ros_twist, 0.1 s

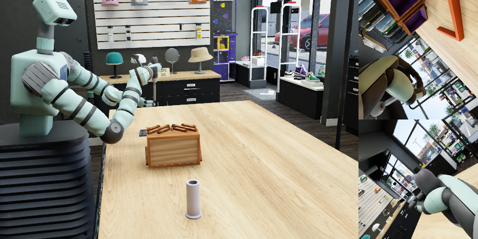R 502 133 360, -11 99 11, 99 11 0, 0, tips 11 45 98, 17 27 97, 5 36 64. L 501 102 177, 90 41 -18, -42 91 0, 0, tips 14 -34 90, 16 -44 92, 6 -36 58. Base. Camera 354 -1507 543, 16 95 -27, 99 -17 -3

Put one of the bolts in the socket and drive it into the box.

right_twist: {linear: {x: 0.000, y: 0.000, z: 0.000}, angular: {x: 0.00, y: 0.00, z: 0.00}}
right_gripper: {position: 0.000}
right_thumb: {thumb_x: 0.000, thumb_y: 0.000, thumb_z: 0.000}
right_index: {index_x: 0.000, index_y: 0.000, index_z: 0.000}
right_middle: {middle_x: 0.000, middle_y: 0.000, middle_z: 0.000}
left_twist: {linear: {x: 0.000, y: 0.000, z: 0.000}, angular: {x: 0.00, y: 0.00, z: 0.00}}
left_gripper: {position: 0.000}
left_thumb: {thumb_x: 0.000, thumb_y: 0.000, thumb_z: 0.000}
left_index: {index_x: 0.000, index_y: 0.000, index_z: 0.000}
left_middle: {middle_x: 0.000, middle_y: 0.000, middle_z: 0.000}
cmd_vel: {linear: {x: 0.000, y: 0.000}, angular: {z: 0.00}}
